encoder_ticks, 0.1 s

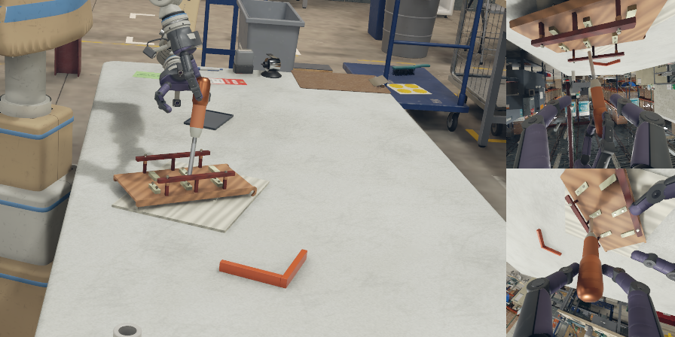R joints 112 -6 -119 87 -74 -6 80, 494 -117 227, 48 -22 -85, -13 94 -31, 29, tips 0 -23 145, 0 22 145. L joints 69 21 -115 95 18 -16 -20, 444 -67 174, 45 -83 -31, 88 48 0, 60, tips 0 39 146, 0 -38 147. Torso joints 532. Base. Camera 1030 -1779 739, -22 91 -36, 96 27 9
3320,1980,692,3035,1208,1979,2953,29,0,-23,145,0,22,145,2833,2291,745,3133,2252,1862,1822,60,0,39,146,0,-38,147,532,0,0,2048

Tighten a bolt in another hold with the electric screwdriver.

3319,1977,692,3033,1205,1979,2953,14,0,-1,136,0,-11,129,2833,2291,745,3133,2252,1863,1822,60,0,39,146,0,-38,147,532,0,0,2048
